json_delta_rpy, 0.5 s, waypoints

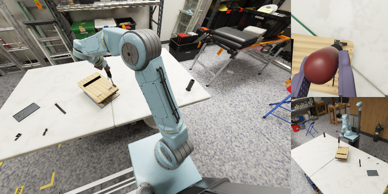R 612 206 295, 43 -35 -83, -66 -75 -3, 34. Base. Camera 11 159 674, 59 -21 -78, -34 -94 0

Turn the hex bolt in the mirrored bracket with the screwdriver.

{"arm": {"position": {"x": -0.3, "y": -0.5, "z": -0.3}, "rotation": {"roll": 1.8, "pitch": -1.7, "yaw": 0.2}, "grip": 0.34}}
